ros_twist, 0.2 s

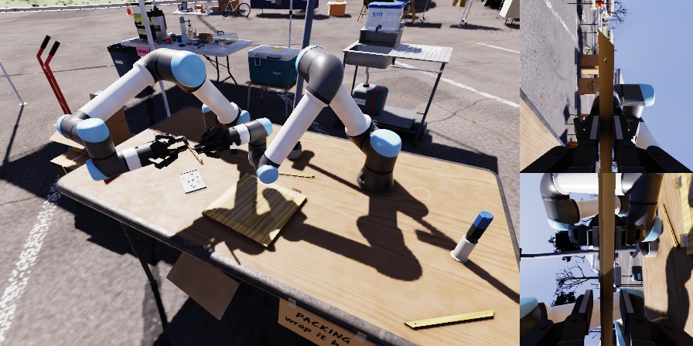R 508 -237 269, -87 50 0, 0 0 -100, 30. L 500 -159 268, 87 -50 0, 0 1 100, 13. Camera 1122 430 773, -70 -39 -60, -47 88 -3

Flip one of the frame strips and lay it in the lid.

right_twist: {linear: {x: 0.045, y: -0.029, z: -0.001}, angular: {x: 0.00, y: 0.00, z: 0.00}}
right_gripper: {position: 0.030}
left_twist: {linear: {x: -0.041, y: 0.029, z: -0.002}, angular: {x: 0.02, y: 0.02, z: 0.00}}
left_gripper: {position: 0.007}
